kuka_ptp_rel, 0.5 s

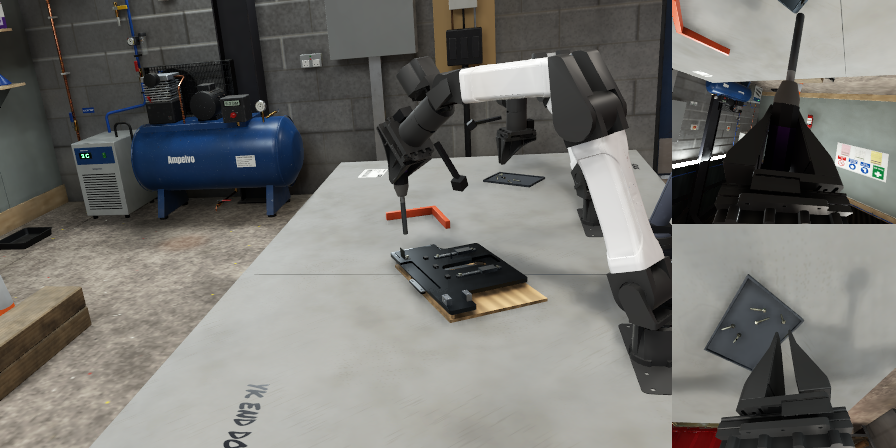R joints -69 46 56 76 90 89, 270 -723 51, 2 -3 -100, 37 -93 4, 13. L joints 39 21 75 32 90 1, 472 -31 199, 61 -49 -62, 62 79 -1, 30. Camera 276 1222 540, 25 -91 -32, -97 -23 -10

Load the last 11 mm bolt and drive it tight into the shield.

R: PTP_REL {A1 -0.06, A2 2.94, A3 0.39, A4 -0.77, A5 0.27, A6 -0.15}
R: GRIP(13.3)
L: GRIP(19.7)
